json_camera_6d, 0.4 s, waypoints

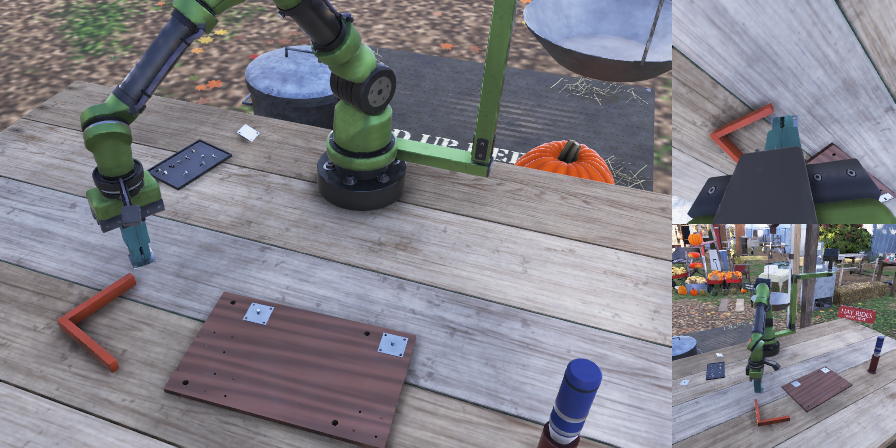R -308 41 1016, 1 77 63, 83 -37 43, 4. Camera 1502, -1 -77 -64
{"arm": {"position": [-0.308, 0.041, 1.016], "rotation": [-0.565, -0.519, 0.642, 0.825, -0.366, 0.430], "gripper": 0.004}}

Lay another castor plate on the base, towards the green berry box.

{"arm": {"position": [-0.227, 0.088, 0.957], "rotation": [-0.125, -0.630, 0.766, 0.992, -0.086, 0.091], "gripper": 0.000}}
